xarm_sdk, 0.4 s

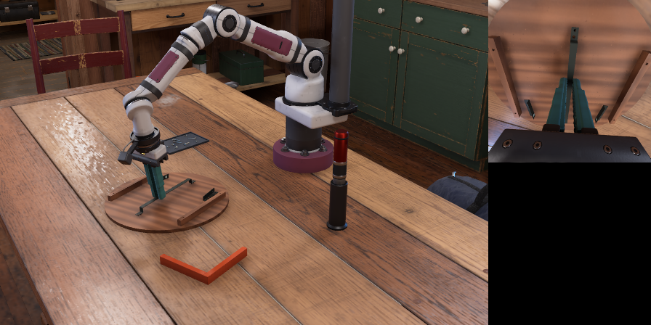R 458 34 798, -16 -7 -98, 42 -91 0, 9. Camera 964 1347 1509, -45 -79 -41, -86 50 -2
arm.set_servo_cartesian([457.5, 34.4, 797.7, 180.0, 10.0, 25.1])
arm.set_gripper_position(93)

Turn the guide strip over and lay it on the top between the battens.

arm.set_servo_cartesian([457.2, 34.8, 791.1, 180.0, 10.0, 25.1])
arm.set_gripper_position(0)
